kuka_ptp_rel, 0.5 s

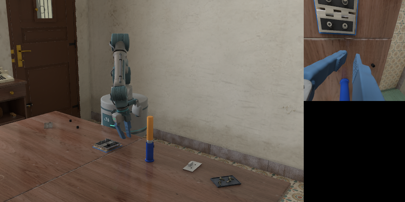R joints -40 45 89 12 53 -41, 451 408 846, -19 5 -98, -94 29 20, 21. Torso joints 142. Base. Camera 1737 1486 1505, -78 -56 -27, -59 81 1

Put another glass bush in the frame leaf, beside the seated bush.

PTP_REL {A1 -12.00, A2 0.62, A3 0.54, A4 -8.94, A5 -7.64, A6 28.27}
GRIP(20.8)
